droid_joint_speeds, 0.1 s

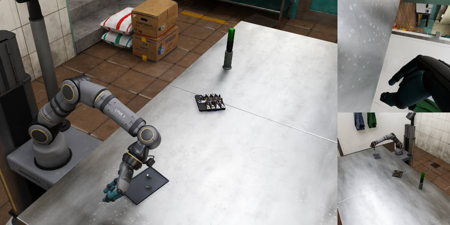R joints -22 32 -28 76 -42 86 41, 476 -139 91, -63 -42 -65, 57 -82 -3, 10, tips 13 24 105, 13 55 106, 6 37 62. Torso joints 309. Base. Camera 1002 -641 949, -41 68 -61, 85 53 1

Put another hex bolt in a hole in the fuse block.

[0.00, -0.79, 0.15, 0.69, 0.16, -0.97, -0.20, 0.88, 0.000, 0.000, 0.000, 0.000, 0.000, 0.000, 0.000, 0.000, 0.000, 0.000, 0.000, 0.000, 0.00]
